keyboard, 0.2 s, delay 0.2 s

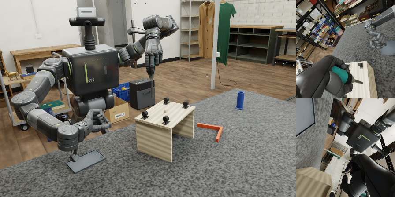R -178 429 873, 86 15 49, -48 -8 87, 2, tips 17 35 107, 18 60 108, 6 44 74, -10 40 66, -21 39 59. L 3 246 999, 3 100 0, 5 -1 100, 27, tips 15 -20 124, 24 -63 125, 7 -63 125, -11 -43 56, -22 -42 51. Base. Camera 600, -2 35 94, 100 4 0

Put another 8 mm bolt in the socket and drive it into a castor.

R> x1 L> d12 f15 w10 q2 x15
